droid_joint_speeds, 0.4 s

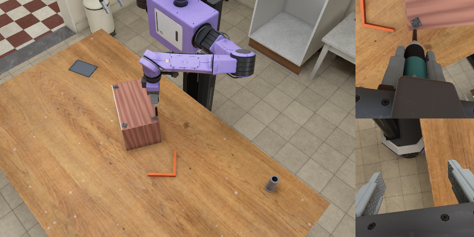R joints 93 146 86 112 -10 -140 113, 106 -526 986, -2 57 -82, 100 3 0, 94. L joints 144 59 51 117 -30 -106 39, 429 251 1093, 0 0 -100, -68 -73 0, 31. Torso joints 761. Base. Camera 929 951 2122, -39 -44 -81, -74 67 0

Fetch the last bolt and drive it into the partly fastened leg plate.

[0.00, 0.00, 0.00, 0.00, 0.00, 0.00, 0.00, 0.00, 0.00, 0.00, 0.00, 0.00, 0.00, 0.00, 0.00, 1.00, 0.000, 0.000, 0.000, 0.000]
